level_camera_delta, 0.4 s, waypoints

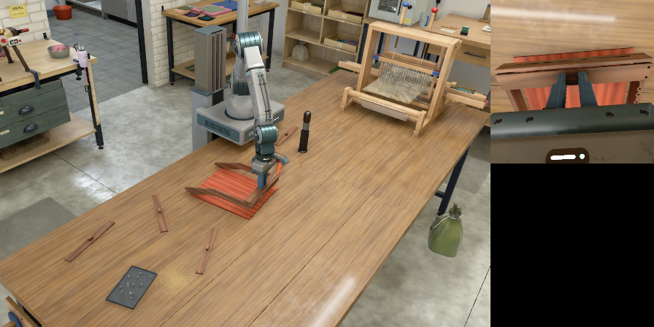R 110 1011 1381, -1 100 0, -50 0 -86, 17. Base. Camera 1863, 2 55 83, 100 -4 0

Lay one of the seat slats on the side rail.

R502503499500500500483
